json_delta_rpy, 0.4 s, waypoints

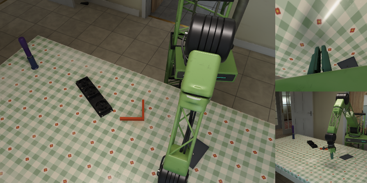R 849 -162 58, -5 7 -100, -84 -54 0, 6. Base. Camera 1131 -279 1084, -62 -5 -78, -8 100 0

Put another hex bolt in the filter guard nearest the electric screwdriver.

{"arm": {"position": {"x": -0.8, "y": 0.9, "z": -0.4}, "rotation": {"roll": 0.0, "pitch": 0.2, "yaw": 0.0}, "grip": 0.00}, "base": {"forward": 0.8, "left": 1.1, "turn_left": -0.5}}
